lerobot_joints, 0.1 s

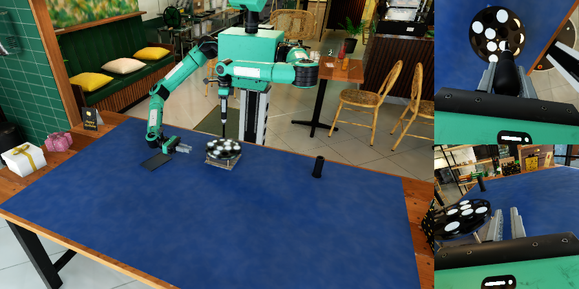R joints 39 39 -60 73 -28 63 -108, 597 -125 125, -2 100 -3, 100 2 0, 14. L joints 97 19 -94 120 -86 85 25, 411 -9 296, 0 0 -100, -97 -26 0, 35. Torso joints 694. Base. Camera 1598 478 915, -76 -34 -55, -40 91 0
{"right_j1.pos": 39.1, "right_j2.pos": 38.9, "right_j3.pos": -60.3, "right_j4.pos": 73.1, "right_j5.pos": -28.0, "right_j6.pos": 62.6, "right_j7.pos": -107.9, "right_grip.pos": 12, "left_j1.pos": 96.7, "left_j2.pos": 18.7, "left_j3.pos": -94.5, "left_j4.pos": 119.5, "left_j5.pos": -86.0, "left_j6.pos": 84.7, "left_j7.pos": 25.2, "left_grip.pos": 31, "t1.pos": 693.6, "forward.pos": 0.0, "left.pos": 0.0, "turn_left.pos": 0.0}

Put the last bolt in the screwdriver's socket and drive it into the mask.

{"right_j1.pos": 39.1, "right_j2.pos": 38.9, "right_j3.pos": -60.3, "right_j4.pos": 73.1, "right_j5.pos": -28.0, "right_j6.pos": 62.6, "right_j7.pos": -107.9, "right_grip.pos": 12, "left_j1.pos": 96.5, "left_j2.pos": 18.1, "left_j3.pos": -94.7, "left_j4.pos": 119.4, "left_j5.pos": -86.3, "left_j6.pos": 84.6, "left_j7.pos": 25.6, "left_grip.pos": 0, "t1.pos": 693.7, "forward.pos": 0.0, "left.pos": 0.0, "turn_left.pos": 0.0}
